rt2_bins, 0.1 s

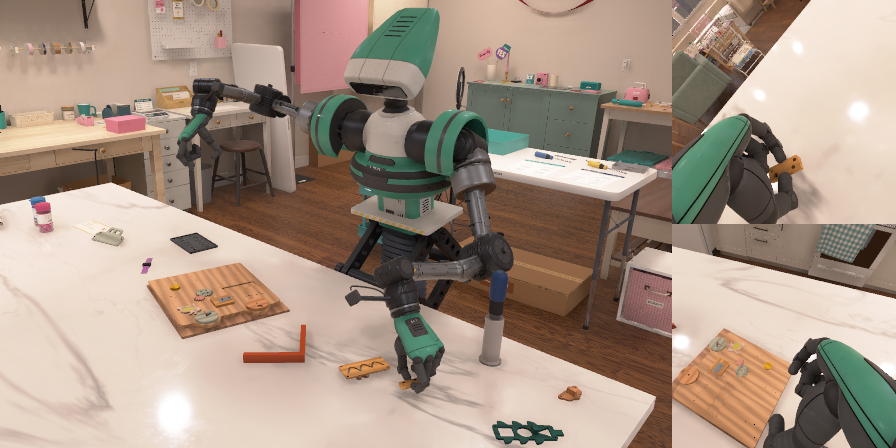R 462 -322 322, -12 43 -89, 97 -14 -20, 32, tips 16 14 108, 16 80 109, 6 44 74, -10 40 66, -21 39 60. L 552 445 37, 1 2 -100, -36 -93 -2, 4, tips 16 -33 106, 19 -60 108, 6 -45 63, -10 -43 56, -22 -42 51. Base. Camera 1370 989 713, -70 -64 -34, -68 73 2

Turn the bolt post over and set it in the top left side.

0 128 137 121 147 135 120 168 128 128 128 128 128 128 128 128 128 128 128 128 128 128 128 126 117 135 122 123 118 255 128 128 128 128 128 128 128 128 128 128 128 128 128 128 128 128 128 128
